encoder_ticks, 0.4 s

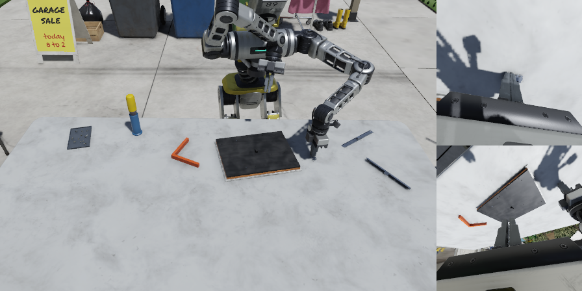R joints 141 -3 -100 129 -72 79 -34, 265 -8 222, 50 -22 -84, 41 91 0, 4. L joints 82 37 -99 91 -97 77 -33, 472 163 17, 0 0 -100, 100 2 0, 0. Torso joints 337. Base. Camera 1444 -389 978, -74 11 -66, 14 99 0
3656,2016,908,3511,1227,2946,1658,4,2982,2465,927,3088,944,2924,1673,0,337,0,0,2048

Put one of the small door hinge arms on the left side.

3655,2016,908,3511,1227,2946,1657,7,3006,2472,941,3100,962,2951,1672,0,337,0,0,2048
